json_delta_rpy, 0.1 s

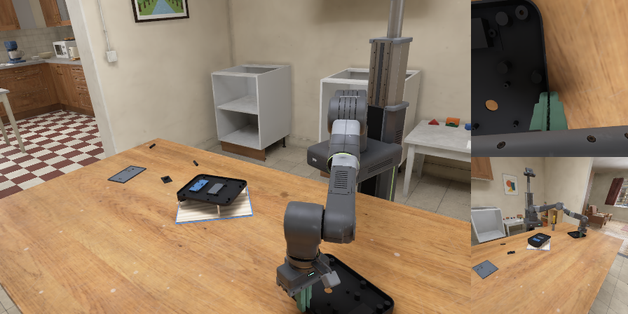R 699 434 16, 0 0 -100, 100 -1 0, 2. Base. Camera 1079 844 630, -46 -79 -40, -85 53 -8

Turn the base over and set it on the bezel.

{"arm": {"position": {"x": 0.1, "y": 0.0, "z": 0.6}, "rotation": {"roll": 0.1, "pitch": -0.2, "yaw": 0.0}, "grip": 0.00}}
